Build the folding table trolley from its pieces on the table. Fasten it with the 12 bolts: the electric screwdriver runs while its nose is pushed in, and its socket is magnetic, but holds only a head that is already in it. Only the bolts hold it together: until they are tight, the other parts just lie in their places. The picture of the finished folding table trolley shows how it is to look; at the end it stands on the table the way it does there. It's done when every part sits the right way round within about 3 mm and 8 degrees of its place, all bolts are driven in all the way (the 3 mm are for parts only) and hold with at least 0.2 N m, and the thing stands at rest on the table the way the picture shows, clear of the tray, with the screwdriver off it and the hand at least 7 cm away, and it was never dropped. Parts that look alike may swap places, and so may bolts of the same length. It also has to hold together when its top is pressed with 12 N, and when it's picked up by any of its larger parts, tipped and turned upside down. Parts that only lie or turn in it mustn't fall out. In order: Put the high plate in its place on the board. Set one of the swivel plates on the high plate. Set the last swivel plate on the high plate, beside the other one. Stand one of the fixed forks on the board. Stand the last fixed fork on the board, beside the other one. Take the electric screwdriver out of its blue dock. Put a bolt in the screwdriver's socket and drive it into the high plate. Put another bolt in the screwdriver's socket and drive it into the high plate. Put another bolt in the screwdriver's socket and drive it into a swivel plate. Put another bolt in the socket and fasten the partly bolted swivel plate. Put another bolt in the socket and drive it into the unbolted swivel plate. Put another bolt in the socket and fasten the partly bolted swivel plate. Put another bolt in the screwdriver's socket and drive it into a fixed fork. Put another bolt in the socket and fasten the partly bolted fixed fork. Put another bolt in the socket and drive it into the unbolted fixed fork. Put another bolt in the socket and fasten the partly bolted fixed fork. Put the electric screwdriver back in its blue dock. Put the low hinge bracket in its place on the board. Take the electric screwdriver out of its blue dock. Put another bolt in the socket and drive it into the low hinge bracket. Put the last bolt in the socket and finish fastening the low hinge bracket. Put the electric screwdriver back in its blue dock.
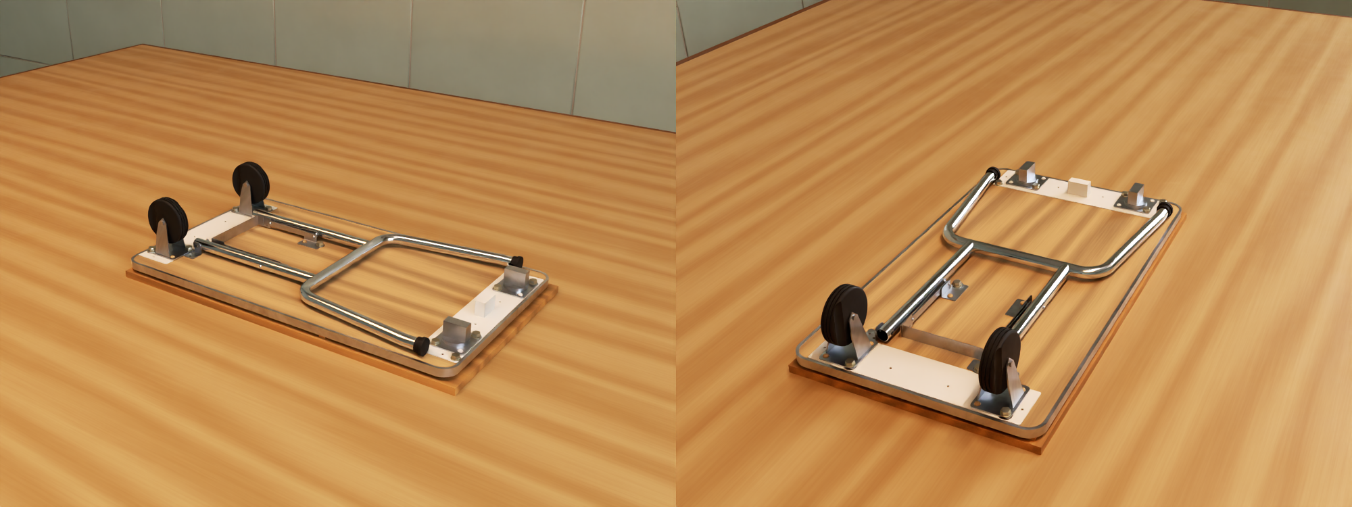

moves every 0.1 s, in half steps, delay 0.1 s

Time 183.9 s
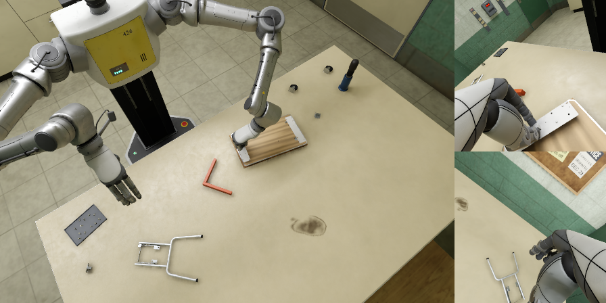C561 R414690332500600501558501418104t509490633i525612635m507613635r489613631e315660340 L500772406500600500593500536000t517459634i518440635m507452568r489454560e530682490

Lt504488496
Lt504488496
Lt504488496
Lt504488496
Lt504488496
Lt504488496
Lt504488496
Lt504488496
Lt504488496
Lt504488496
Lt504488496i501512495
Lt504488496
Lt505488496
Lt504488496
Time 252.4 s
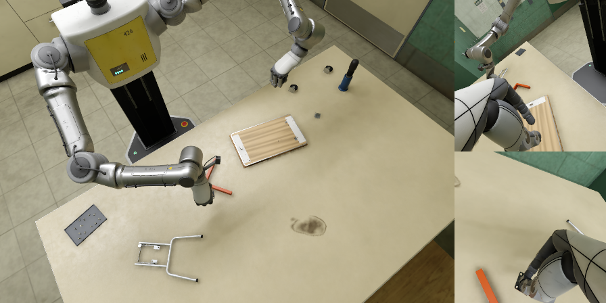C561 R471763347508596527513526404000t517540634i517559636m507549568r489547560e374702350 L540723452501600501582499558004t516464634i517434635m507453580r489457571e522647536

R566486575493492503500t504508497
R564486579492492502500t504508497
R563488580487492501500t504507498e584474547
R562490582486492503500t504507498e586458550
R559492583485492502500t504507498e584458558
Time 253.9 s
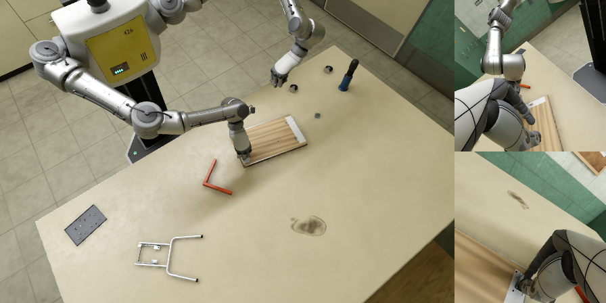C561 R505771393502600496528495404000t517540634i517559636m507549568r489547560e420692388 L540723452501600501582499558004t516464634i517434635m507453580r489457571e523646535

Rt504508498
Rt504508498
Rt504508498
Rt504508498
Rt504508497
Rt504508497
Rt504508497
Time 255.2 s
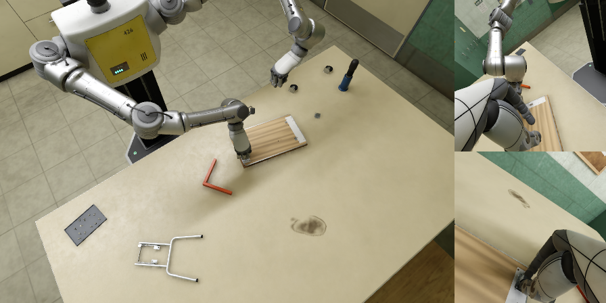C561 R505772394503600496528495404000t517540634i517559636m507549568r489547560e420693388 L540723452501600500582499558004t516464634i517434635m507453580r489457571e523646536

Rt504508498
Rt504508497
Rt504508497
Rt504508498
Rt504508498
Rt504508498
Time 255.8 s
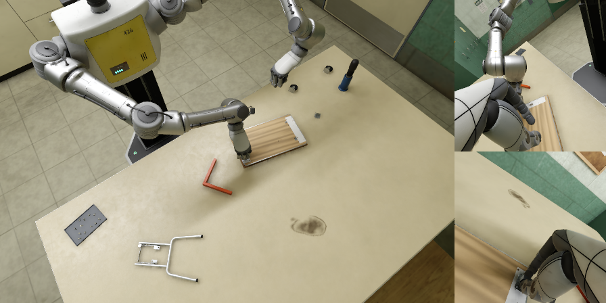C561 R505772394503600496528495404000t517540634i517559636m507549568r489547560e420693388 L540723452501600500582499558004t516464634i517434635m507453580r489457571e523646536

Rt504508498
Rt504508498
Rt504508498
Rt504508497
Rt504508497
Rt504508497
Rt504508498
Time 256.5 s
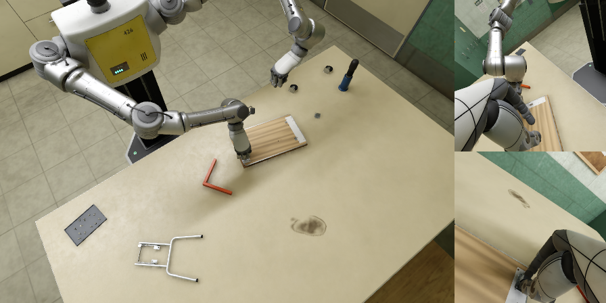C561 R505772394503600496528495404000t517540634i517559636m507549568r489547560e420693388 L540723452501600500582499558004t516464634i517434635m507453580r489457571e523646536

Rt504508498
Rt504508498
Rt504508498
Rt504508498
Rt504508498
Rt504508498
Rt504508497
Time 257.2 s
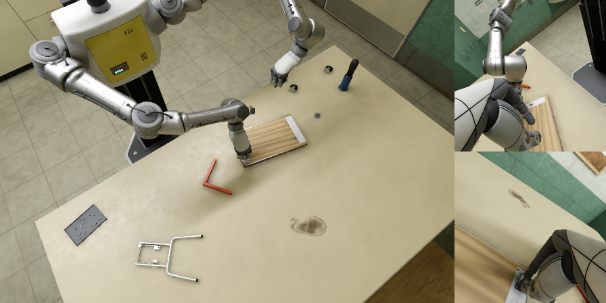C561 R505772394503600496528495404000t517540634i517559636m507549568r489547560e420693388 L540723452501600500582499558004t516464634i517434635m507453580r489457571e523646536

Rt504508497
Rt504508498
Rt504508498
Rt504508498
Rt504508498
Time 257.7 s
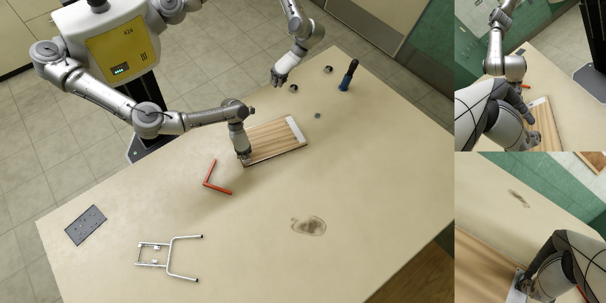C561 R505772394503600496528495404000t517540634i517559636m507549568r489547560e420693388 L540723452501600500582499558004t516464634i517434635m507453580r489457571e523646536

Rt504508498
Rt504508498
Rt504508497
Rt504508497
Rt504508497
R497498501497498501500t504508498
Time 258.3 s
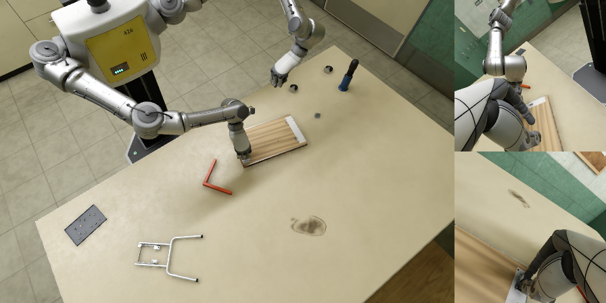C561 R505772394503600496528495404000t517540634i517559636m507549568r489547560e420693388 L540723452501600500582499558004t516464634i517434635m507453580r489457571e523646536

R497500501494494501500t504508498
R499500502494490501500t504508498
R499500502t504508498
Rt504508498
R496500500t504508498
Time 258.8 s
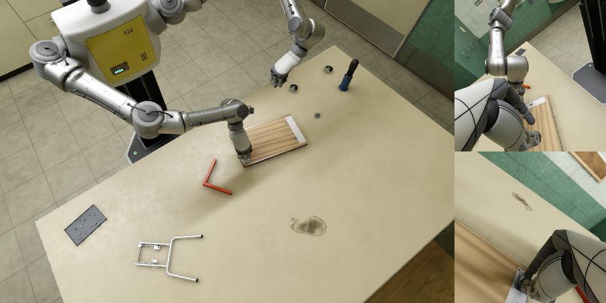C561 R505772394502600493533493406000t517540634i517559636m507549568r489547560e420693389 L540723452501600500582499558004t516464634i517434635m507453580r489457571e523646536

Rt504508498
Rt504508498
Rt504508497
Rt504508497
Rt504508497
Rt504508498
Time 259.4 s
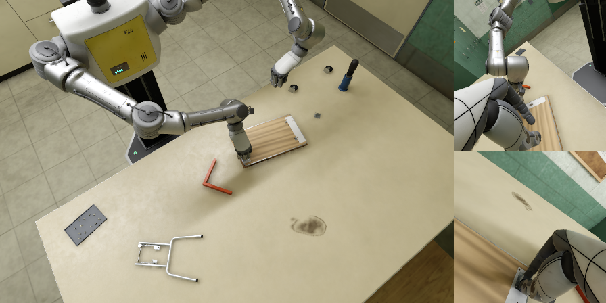C561 R505773394502600493533493406000t517540634i517559636m507549568r489547560e420693389 L540723452501600500582499558004t516464634i517434635m507453580r489457571e523646536

R498498499t504508498
Rt504508498
Rt504508498
Rt504508498
Rt504508498
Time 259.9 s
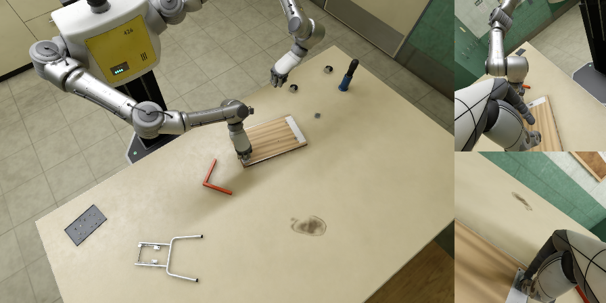C561 R505773393502600493533493406000t517540634i517559636m507549568r489547560e420693389 L540723452501600500582499558004t516464634i517434635m507453580r489457571e523646536

Rt504508498
Rt504508498
Rt504508498
Rt504508497
Rt504508497
Rt504508497
Rt504508498
Rt504508498
Rt504508498
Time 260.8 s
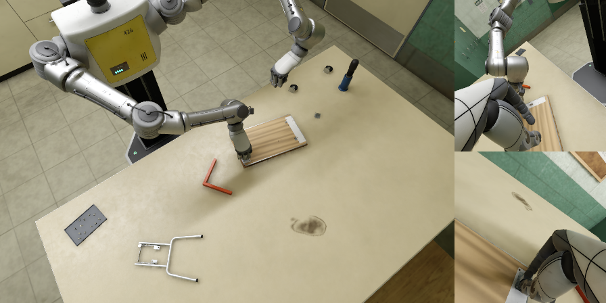C561 R505773393502600493533493406000t517540634i517559636m507549568r489547560e420693389 L540723452501600500582499558004t516464634i517434635m507453580r489457571e523646535

Rt504508498
Rt504508498
Rt504508498
Rt504508498
Rt504508498
Rt504508498
Rt504508497
Rt504508497
Rt504508497
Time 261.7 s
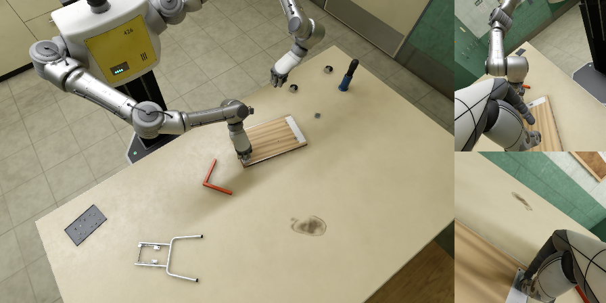C561 R505773393502600493533493406000t517540634i517559636m507549568r489547560e420693389 L540723452501600500582499558004t516464634i517434635m507453580r489457571e523646535

Rt504508498
Rt504508498
Rt504508498
Rt504508498
Rt504508498
Rt504508498
Rt504508498
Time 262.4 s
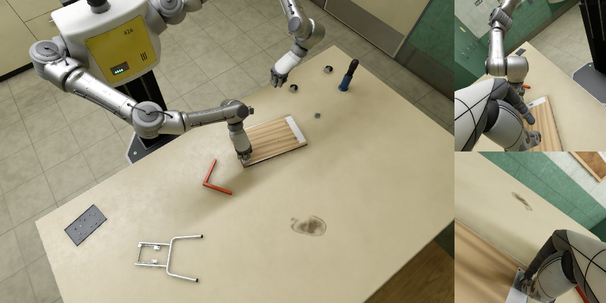C561 R505773393502600493533493406000t517540634i517559636m507549568r489547560e420693389 L540723452501600500582499558004t516464634i517434635m507453580r489457571e523646536

Rt504508498
Rt504508497
Rt504508497
Rt504508498
Rt504508498
Rt504508498
Rt504508498
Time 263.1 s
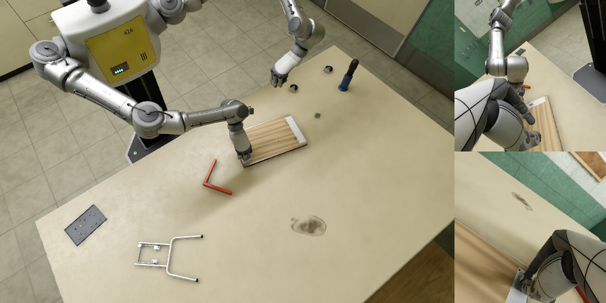C561 R505773393502600493533493406000t517540634i517559636m507549568r489547560e420693389 L540723452501600500582499558004t516464634i517434635m507453580r489457571e523646535

Rt504508498
Rt504508498
Rt504508497
Rt504508497
Rt504508497
Rt504508498
R499498502t504508498
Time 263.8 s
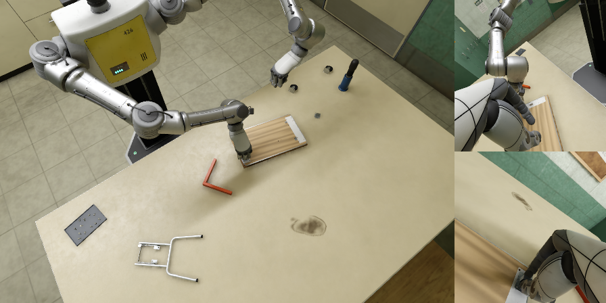C561 R505773393502600493533493406000t517540634i517559636m507549568r489547560e420693389 L540723452501600500582499558004t516464634i517434635m507453580r489457571e523646535

Rt504508498
R496498502t504508498
Rt504506498
Rt504506498
Rt504506498
